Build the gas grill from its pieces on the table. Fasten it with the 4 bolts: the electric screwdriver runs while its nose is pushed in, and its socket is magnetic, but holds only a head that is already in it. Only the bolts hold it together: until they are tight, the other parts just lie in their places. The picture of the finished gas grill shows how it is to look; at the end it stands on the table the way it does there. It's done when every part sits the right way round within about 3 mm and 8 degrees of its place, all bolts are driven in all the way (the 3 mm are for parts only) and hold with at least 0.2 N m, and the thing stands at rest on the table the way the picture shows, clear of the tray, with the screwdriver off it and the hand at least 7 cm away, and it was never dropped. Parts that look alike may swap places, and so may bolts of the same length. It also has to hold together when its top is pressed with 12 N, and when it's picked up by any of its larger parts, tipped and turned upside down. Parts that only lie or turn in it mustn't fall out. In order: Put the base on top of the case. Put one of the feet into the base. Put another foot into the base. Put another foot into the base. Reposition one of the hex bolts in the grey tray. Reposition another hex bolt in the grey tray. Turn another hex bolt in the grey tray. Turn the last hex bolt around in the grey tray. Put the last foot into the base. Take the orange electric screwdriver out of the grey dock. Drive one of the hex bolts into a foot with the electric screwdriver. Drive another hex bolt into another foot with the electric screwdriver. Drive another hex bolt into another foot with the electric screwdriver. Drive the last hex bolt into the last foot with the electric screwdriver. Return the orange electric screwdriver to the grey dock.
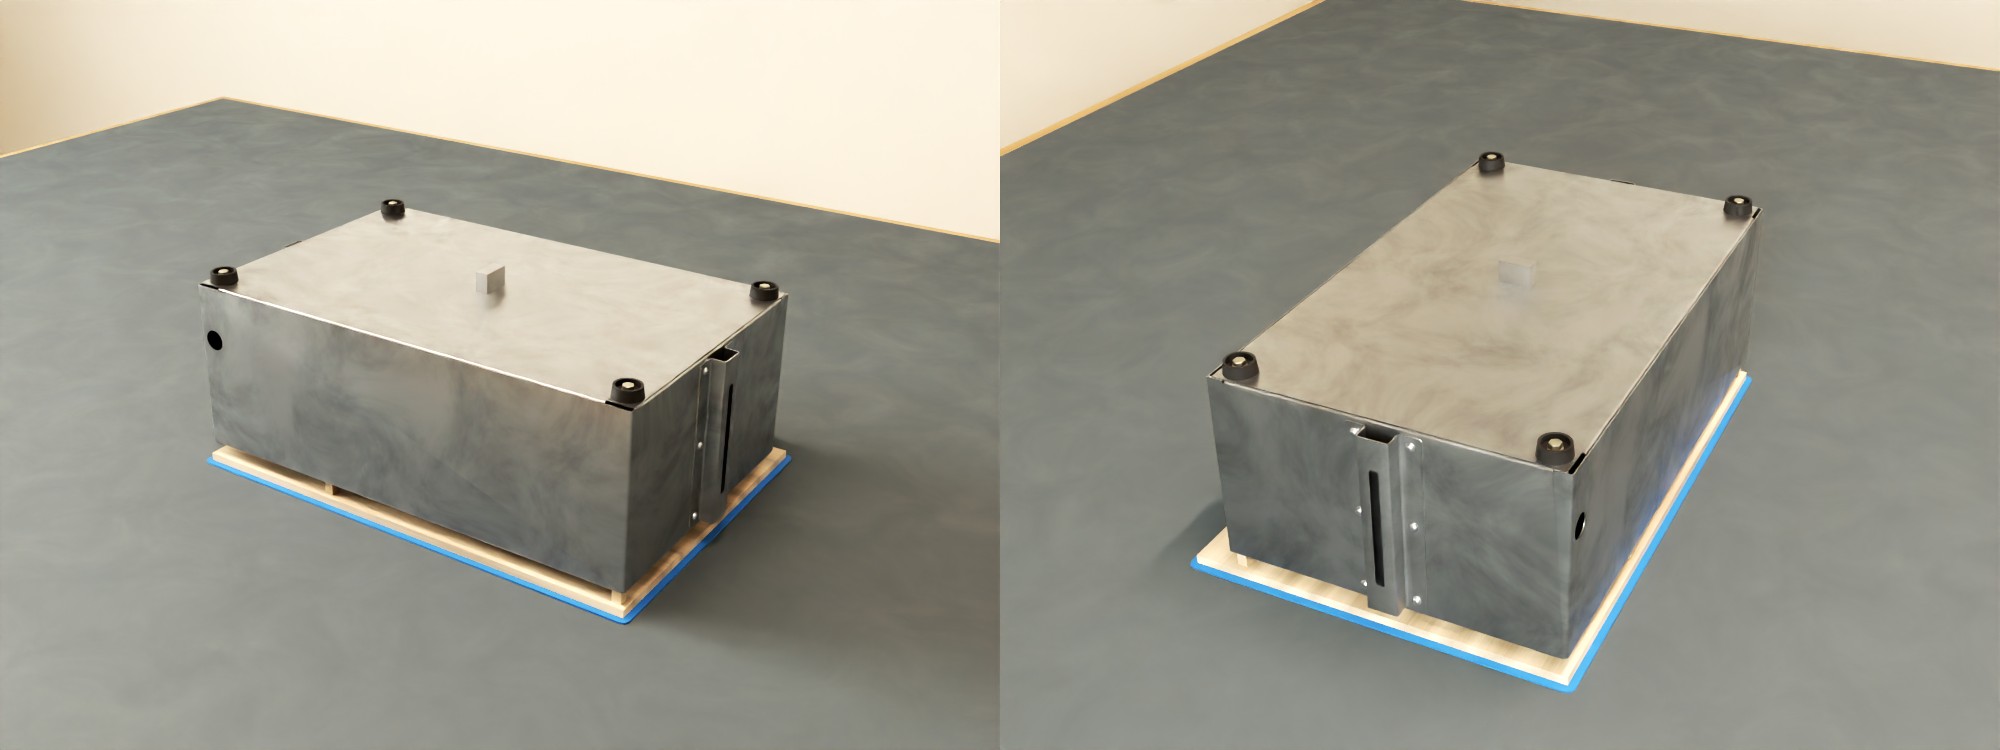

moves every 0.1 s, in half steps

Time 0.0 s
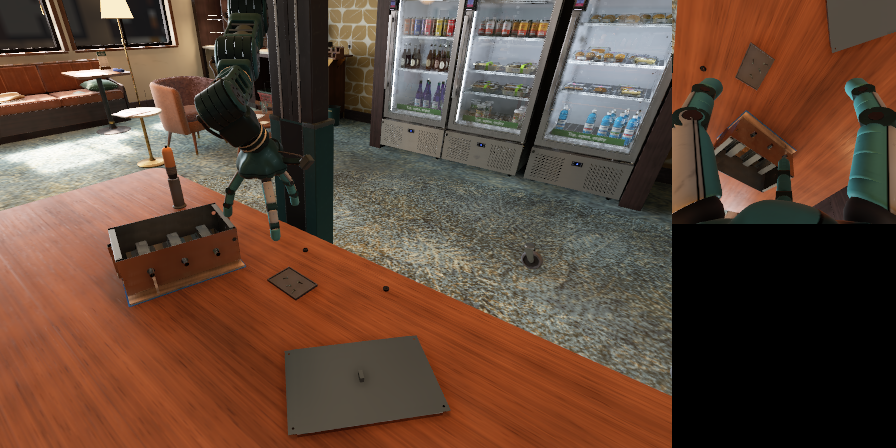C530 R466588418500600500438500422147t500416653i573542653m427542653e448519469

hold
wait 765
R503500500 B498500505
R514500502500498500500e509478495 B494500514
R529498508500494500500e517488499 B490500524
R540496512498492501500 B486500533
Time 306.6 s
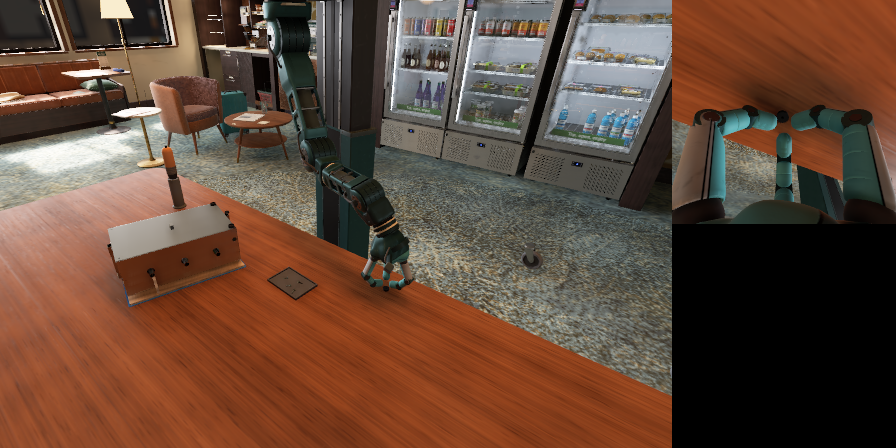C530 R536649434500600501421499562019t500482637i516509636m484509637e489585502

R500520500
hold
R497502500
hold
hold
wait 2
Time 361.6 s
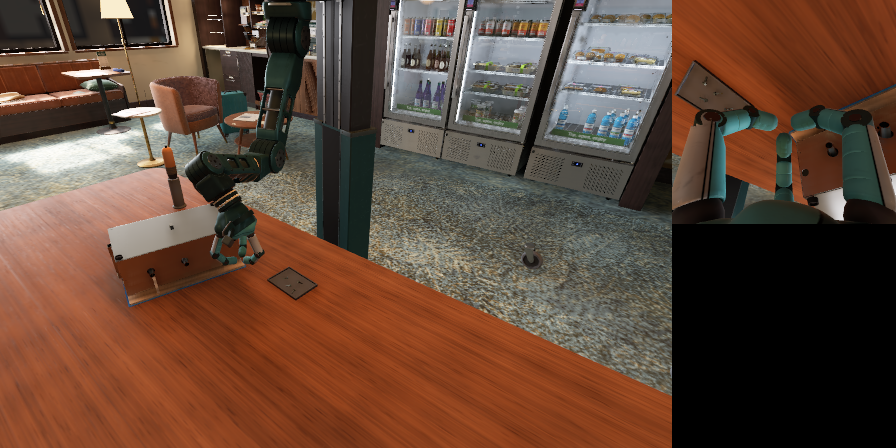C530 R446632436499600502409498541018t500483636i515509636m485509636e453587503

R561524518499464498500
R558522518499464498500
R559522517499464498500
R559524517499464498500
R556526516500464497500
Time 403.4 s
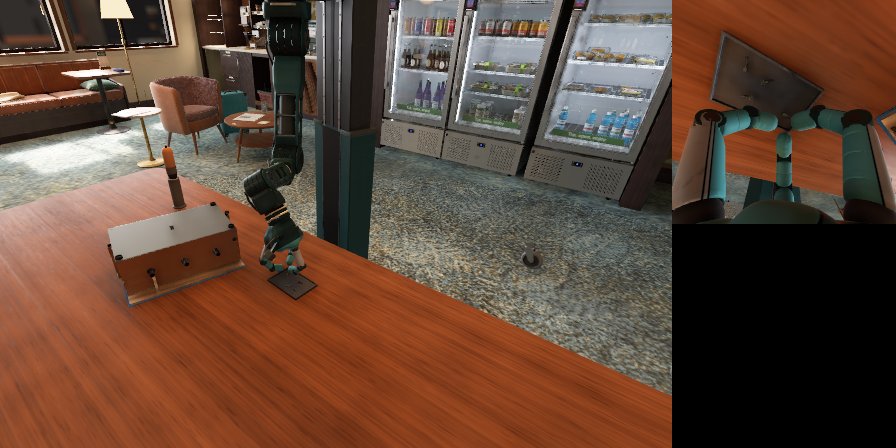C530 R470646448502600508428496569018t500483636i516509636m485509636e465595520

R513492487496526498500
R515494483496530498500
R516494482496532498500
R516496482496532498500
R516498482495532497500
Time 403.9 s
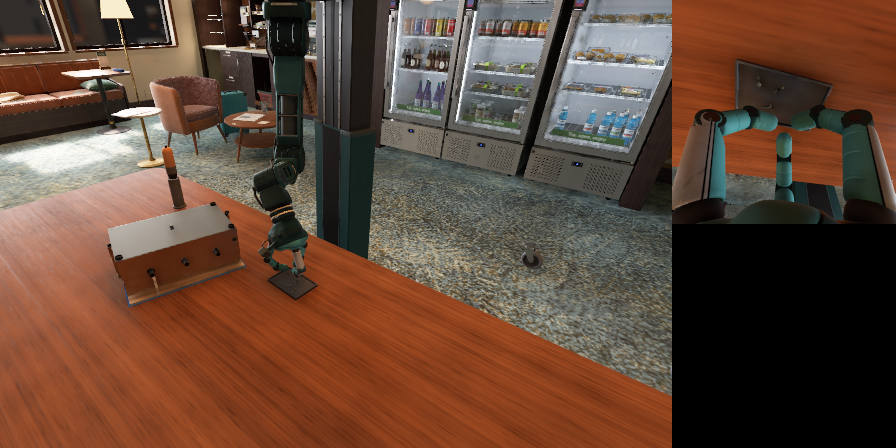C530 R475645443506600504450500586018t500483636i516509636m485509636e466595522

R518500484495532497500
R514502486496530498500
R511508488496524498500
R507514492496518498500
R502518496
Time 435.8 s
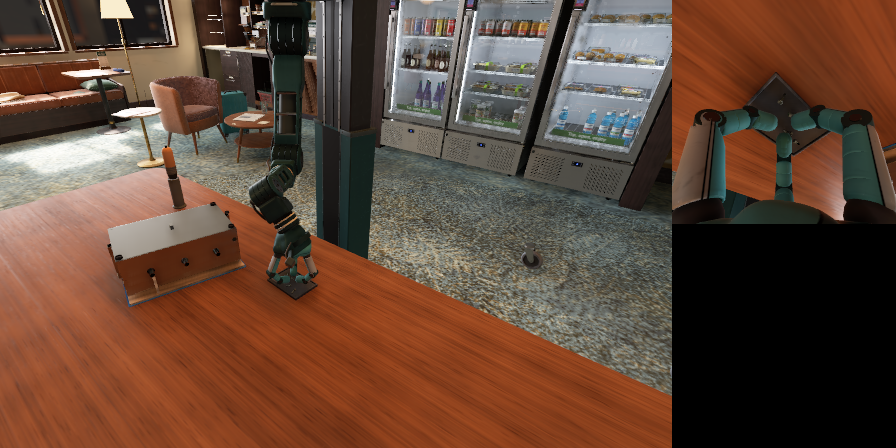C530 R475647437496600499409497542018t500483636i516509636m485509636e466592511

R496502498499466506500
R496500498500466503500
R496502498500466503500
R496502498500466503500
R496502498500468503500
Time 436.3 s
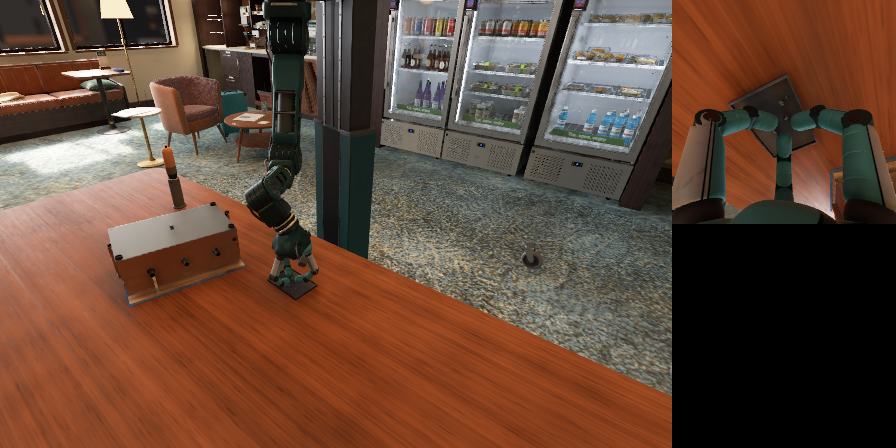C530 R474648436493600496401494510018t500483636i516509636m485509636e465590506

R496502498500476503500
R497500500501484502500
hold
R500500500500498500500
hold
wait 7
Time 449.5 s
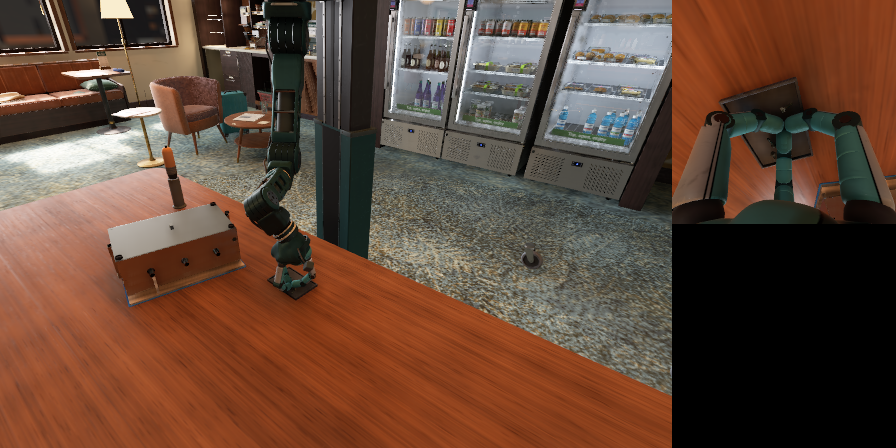C530 R473652436493600495400493496003t500491636i508505637m491505637e465589504

Rt500500499i499499499m501499499
Rt500503498i495497496m505497496
Rt500505495i491495492m508495492
Rt500507495i490494492m510494492
Rm509495493
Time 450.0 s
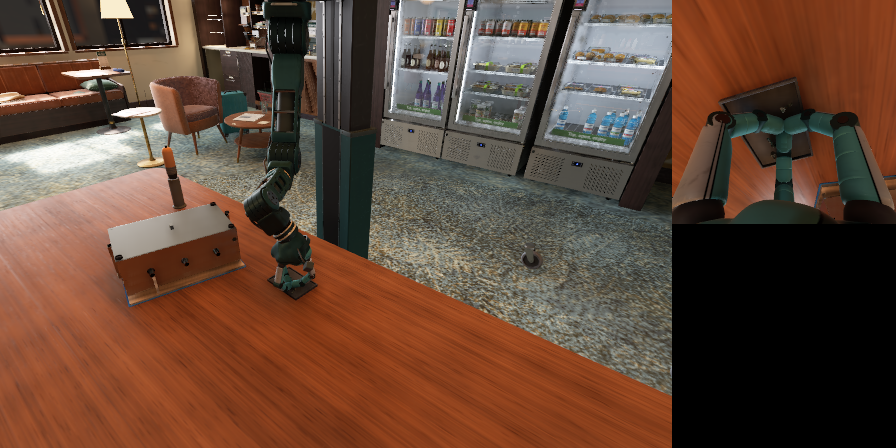C530 R473653436493600495400493496000t500492636i507504636m492505636e465589504

hold
hold
hold
hold
hold
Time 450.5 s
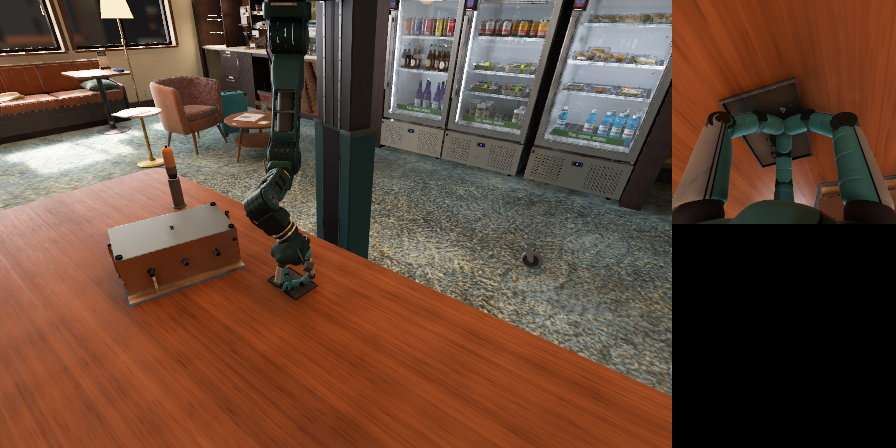C530 R473653436493600495400493497000t500492636i507504636m492505636e465589504

hold
Rt500507495
hold
R500500500
R500498500
R500496500m510494492
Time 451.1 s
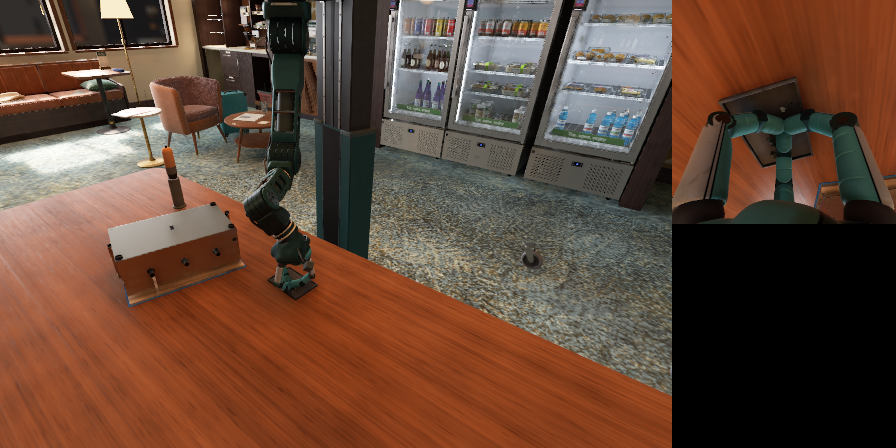C530 R473652436493600495400493496000t500492636i507504636m492505636e465589504

R500494500
R500488500500502500500
R500482500500504500500
R497486502500512500500
R492494506500524500500
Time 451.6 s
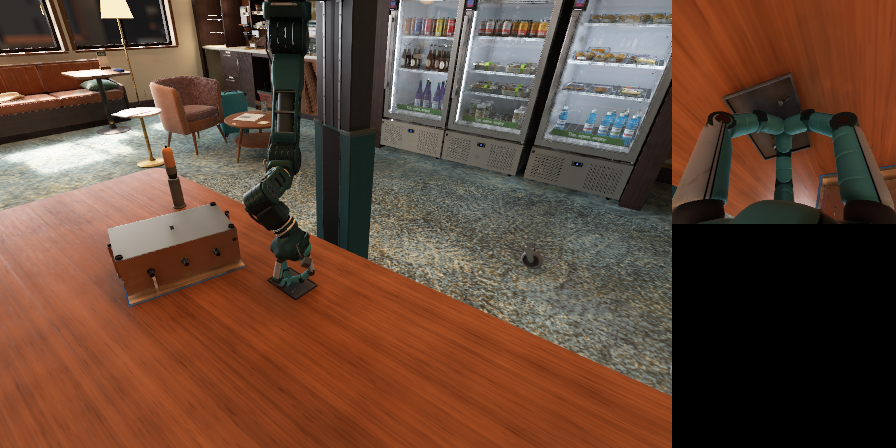C530 R473649437493600496400493503000t500492636i507504636m492505636e465589505

R489498509501532502500m509494492
R487498510501534502500m509494492
R489498512500534500500i491494493m509494492
R486498511498536501500i491494493m509494492
R486500511498536501500i491494493m509494492
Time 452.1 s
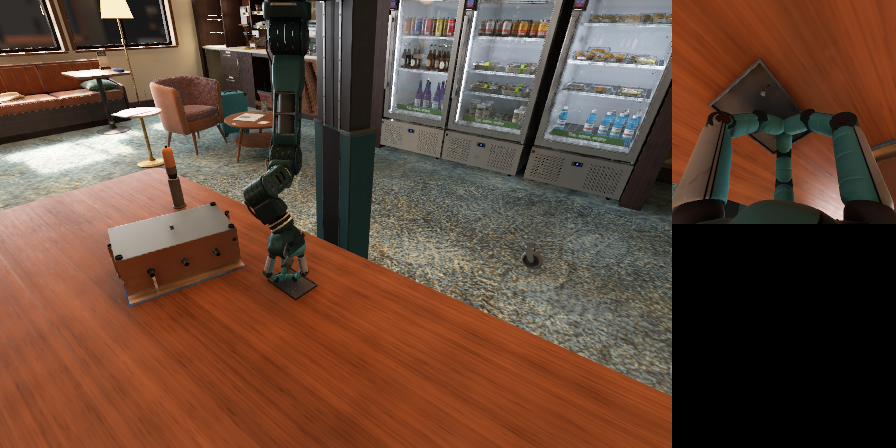C530 R469649440491600499407492536000t500492636i507504636m492505636e465592511

R489502512500534500500i491494493m509494492
R489502512500534500500i491494493m509494492
R489498512498534501500i492494493m509494492
R489502512498532501500i492494493m509494492
R490506510500526500500i492494493m509494492
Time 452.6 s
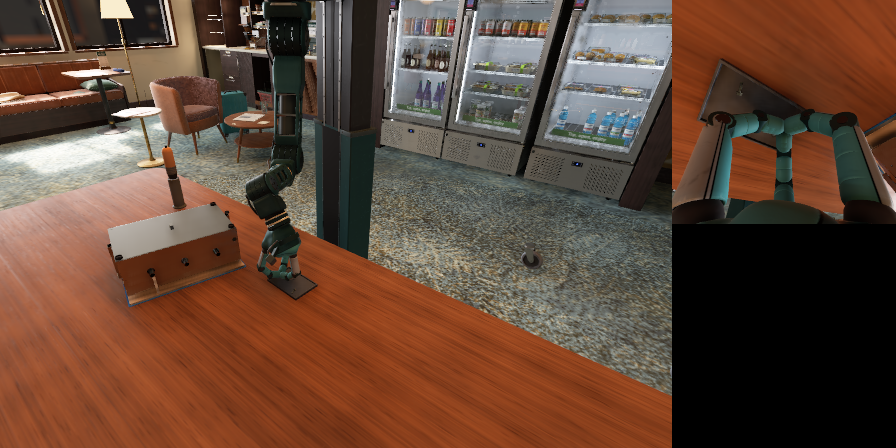C530 R466649443491600502423492563000t500492636i507504636m492505636e465594518

R494510505500516500500i492494493m509494492
R497514500i492494493m509493492
R500514500i492494493m509493492
R501508502500500500500i492494494m509493492
R501504502i492494494m509493492
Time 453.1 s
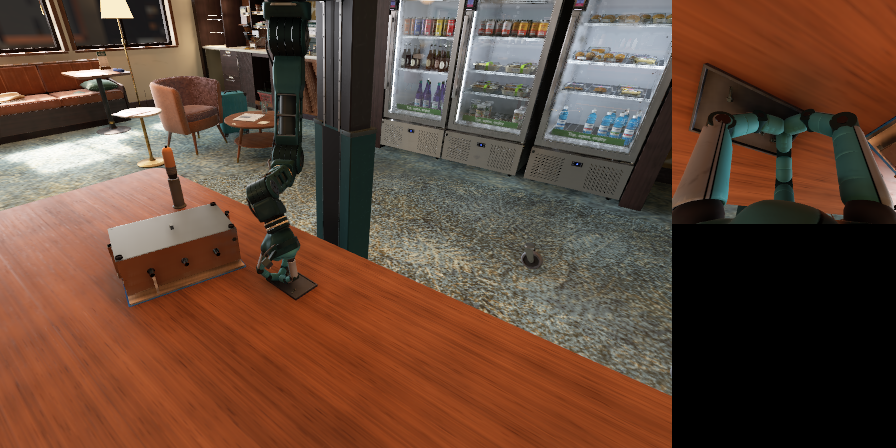C530 R466652443491600502426492567000t500492636i507504636m492505636e465595519

Ri492494494m509493492
Ri492494494m509493492
Ri492494493m509493491
Ri492494493m509493491
Ri492494493m509493491
Ri492494493m509493491
Ri492494494m509493492
Ri492494494m509493492
Ri492494493m509493491
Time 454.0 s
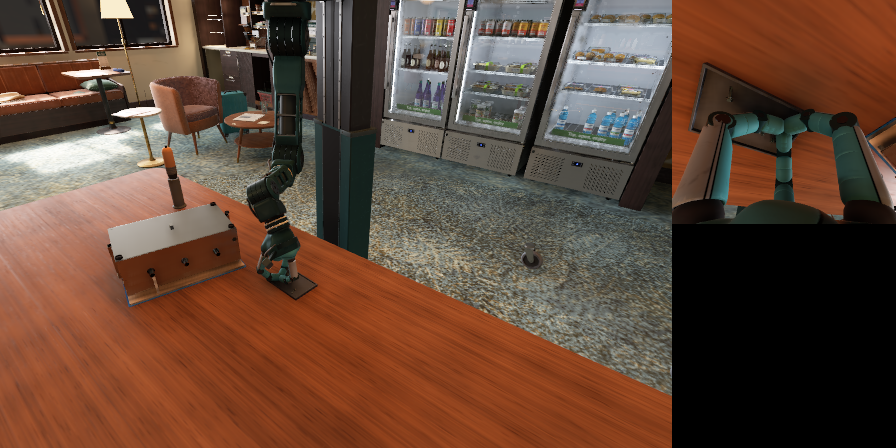C530 R466652443491600502426492567000t500492636i507504636m492504636e465595519

Rt500504498i496497497m505496496
Rt500500499i499500500m501500500
Rt500499500i501500500m499500500
Rt500498500i502501500m498501500
Rt500497500i502501500m498501500
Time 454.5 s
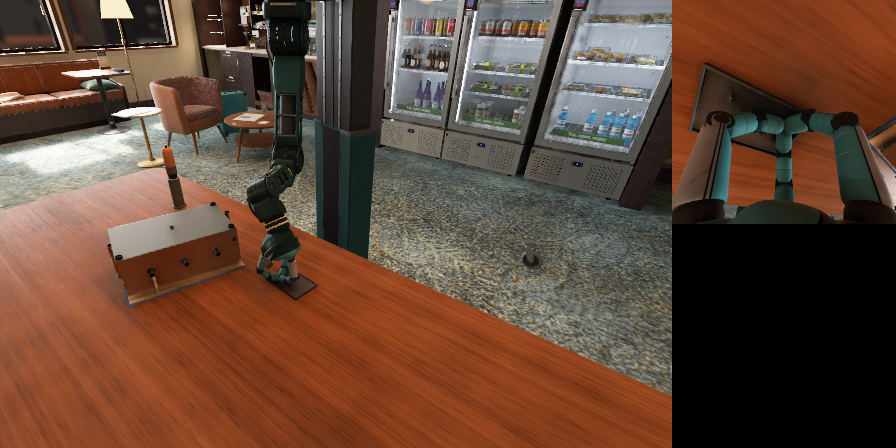C530 R466652443491600502426492567002t500490636i508505636m491505637e465595519

Rt500497500i503502500m497502500
Rt500495500i505503500m496503500
hold
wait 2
Rt500499501
hold
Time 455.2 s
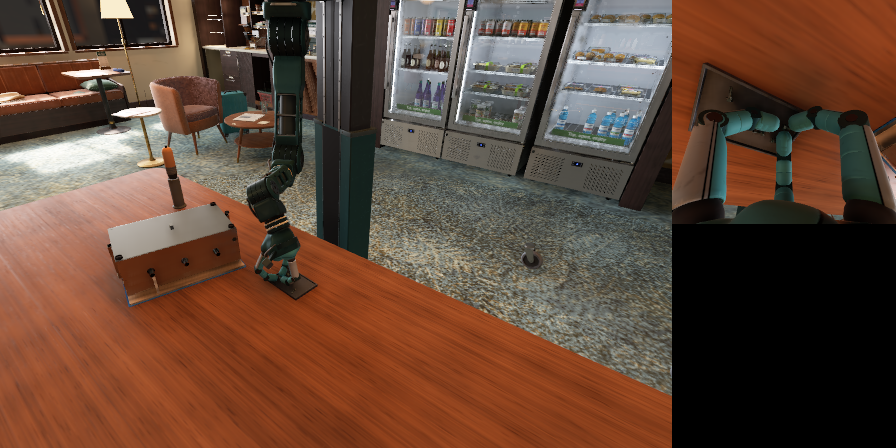C530 R466652443491600502426492567014t500485636i513508636m487508637e465595519

R500498500
R500496500
R500494500t500498500i502501501m498501500
R500490500
R500486500i502501500
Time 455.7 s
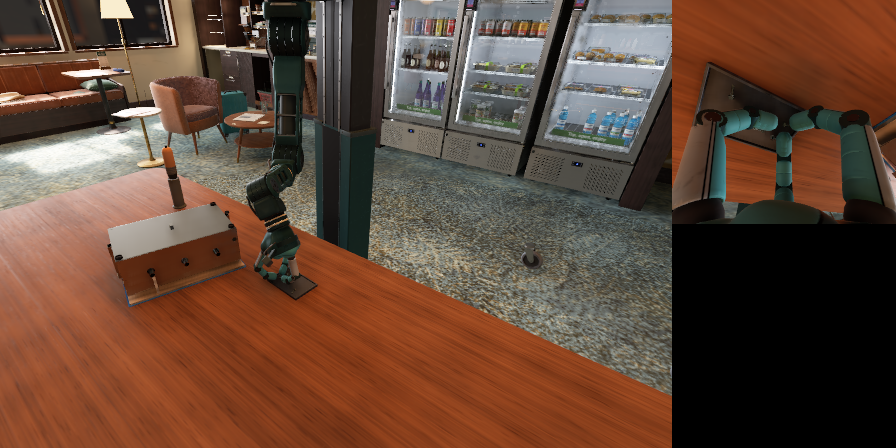C530 R466650443491600502426492567017t500483637i514508637m485509637e465595519

R500486500
R500488500
hold
hold
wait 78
R500496500
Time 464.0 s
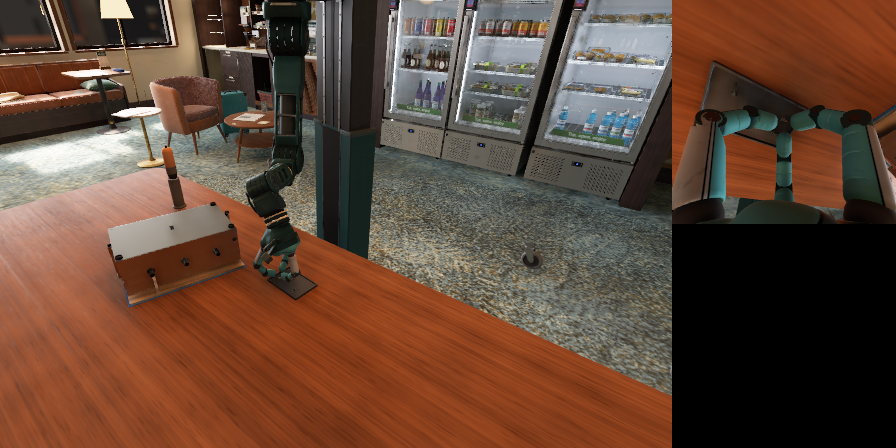C530 R466648443491600502426492567018t500482637i515509636m485509637e465595519

R500488500500502500500
R500484500500506500500
R506488501500516500500
R511494501502526499500
R513496500500532497500
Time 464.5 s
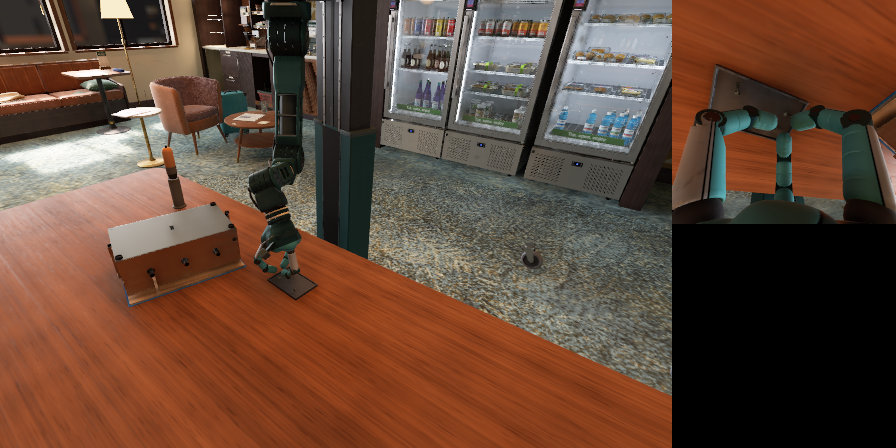C530 R467646443492600503435492575018t500482637i515509636m485509637e466595520

R513496500499532498500
R514496502500532500500
R514496502500532500500
R514498502499532498500
R512502503499530498500
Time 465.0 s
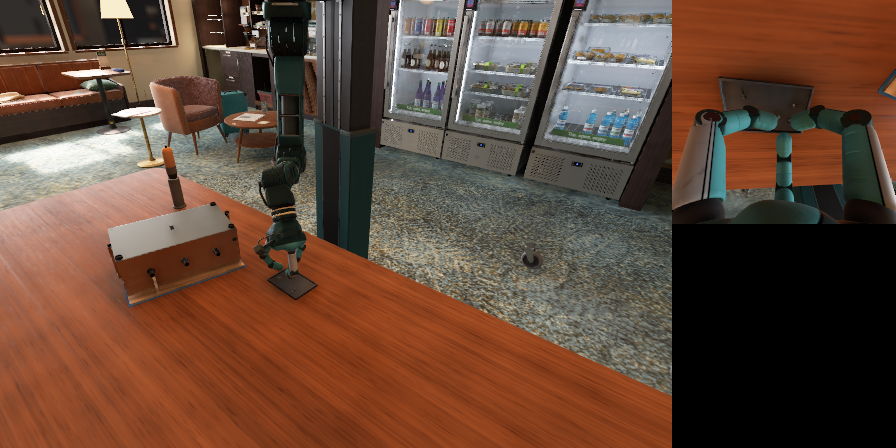C530 R471645444495600505461493592018t500482637i515509636m485509637e467595522

R510508503500524500500
R507514502500516500500
R501518502500508500500
R498516501
R500508500
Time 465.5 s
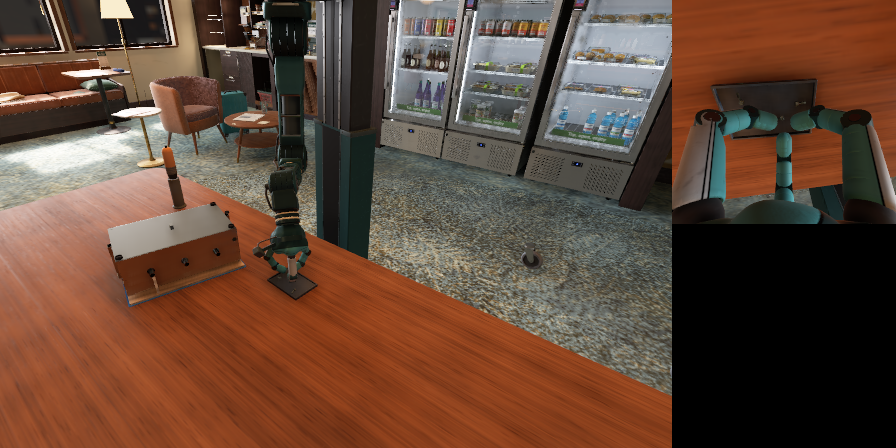C530 R472648444496600506474493596018t500482637i515509636m485509637e468596523

hold
hold
R500500500
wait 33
Rt500502500i499500500m501499500
R500502500t500502499i498499499m502499499
R503504500500502500500t500504497i495497497m505497496
R503504500t500506496i492496495m508495494
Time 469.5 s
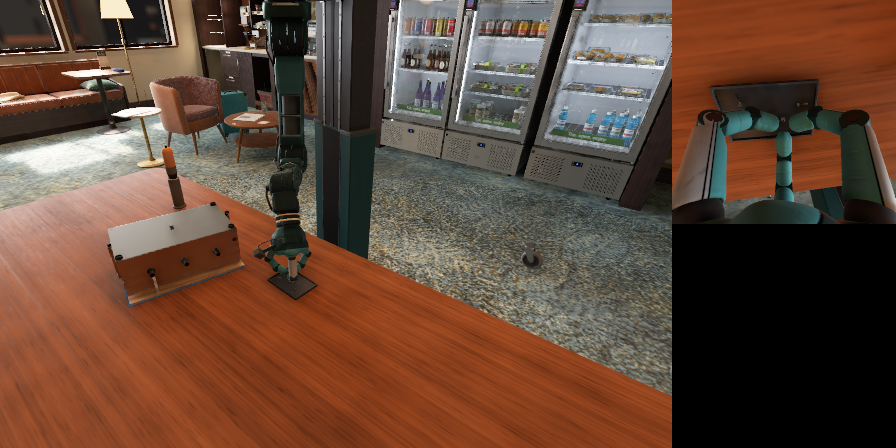C530 R473649444496600506474493596012t500485635i512507635m488507635e468596524

R500506500t500507496i491495494m509495494
R500508500m507496496
R500508500t500504499i495497498m505497498
R500508500t500496504i504503505m495503505
R500510500t500496504m495503505
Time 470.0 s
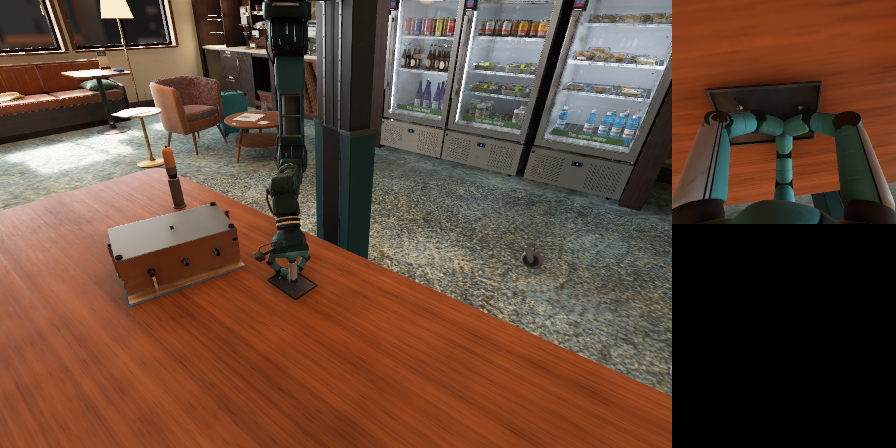C530 R472651444496600506474493596003t500489634i508505634m492505633e468596524

R500510500
R500508500
R500506500
hold
hold
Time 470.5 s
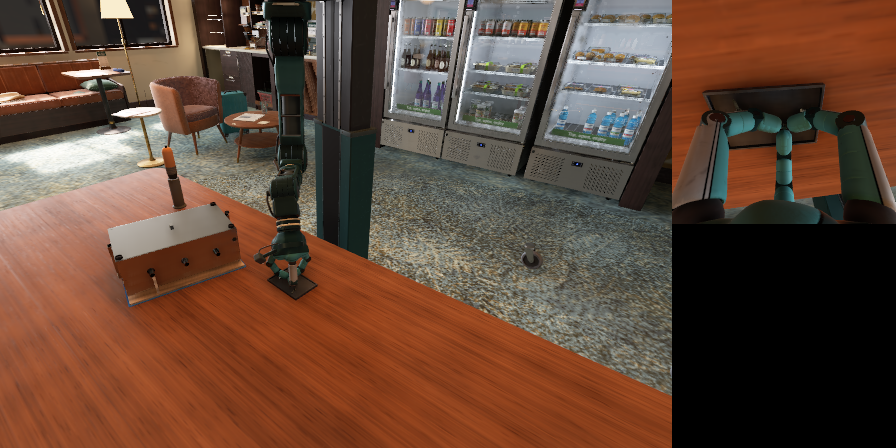C530 R473653444496600506474493596009t500487636i511507636m489506636e468596524

Rt500503501i497498500m503498501
Rt500504501i496498500
Rt500504501i496497500m504498501
Rt500504501i495497500m504498500
Rt500499500i499499499m501499499
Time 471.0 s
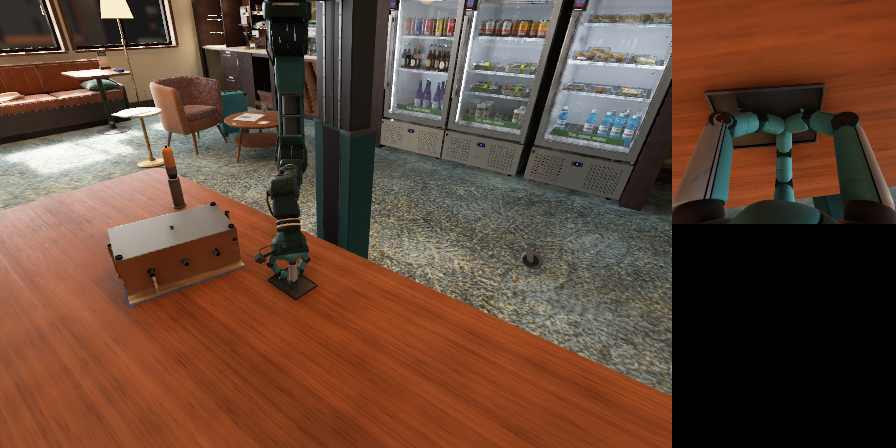C530 R473652444496600505474494596001t500492637i508505637m492505637e468596524

Rt500502498i495497496m505497496
Rt500505495i492495492m508495492
Rt500507495i490494491m509495492
Ri491494493m509495493
hold
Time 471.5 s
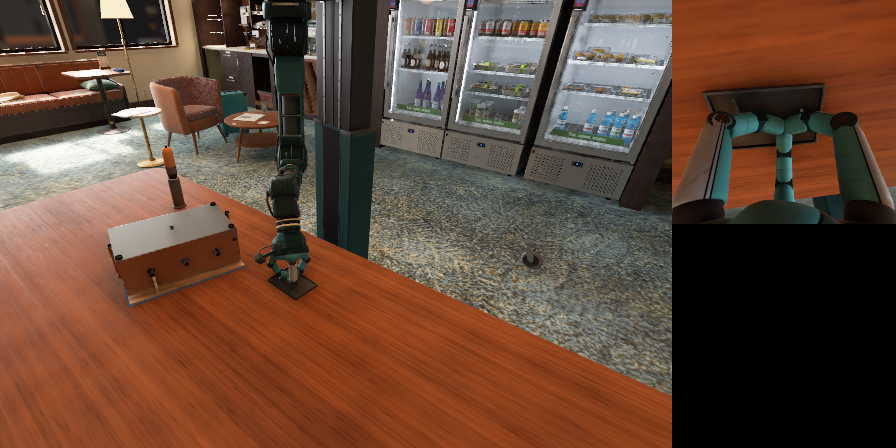C530 R473653444496600506474493596000t500492635i507504636m493504636e468596524

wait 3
Rm509494493
R498502501
R498498501m509494493
R500496503m509494493
R501494502m509494493
R502490499500498500500m509494493
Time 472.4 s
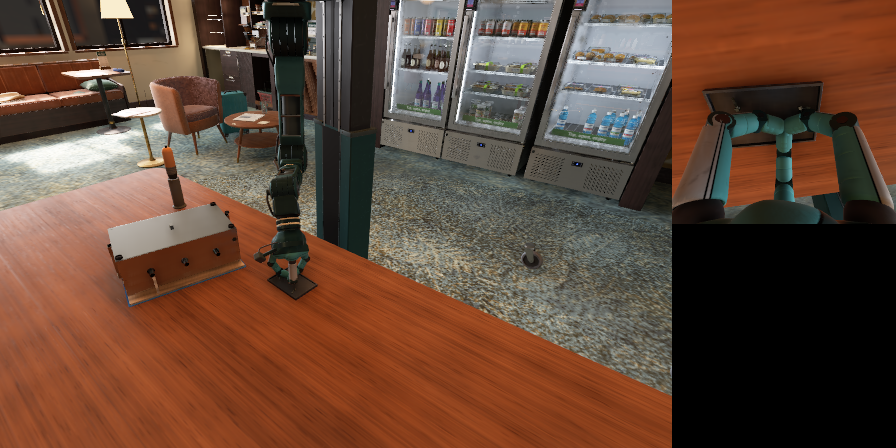C530 R473652444496600506474493596000t500492635i507504636m493504636e468596524

R502484499500494500500m509494493
R502488499499484498500m509494493
R503496500499474498500m509494493
R504498499499468498500m509494493
R503498498500464497500m509494493
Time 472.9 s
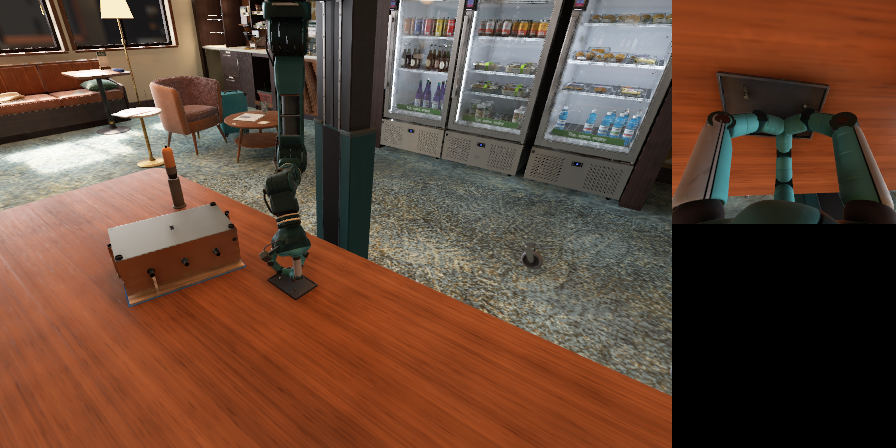C530 R473650444496600504454494588000t500492635i507504636m493504636e468596523

R504500499500462497500m509494493
R504500499500464497500m509494493
R503500500500464497500m509494493
R503498500500464497500m509493493
R504498502500466497500m509493493
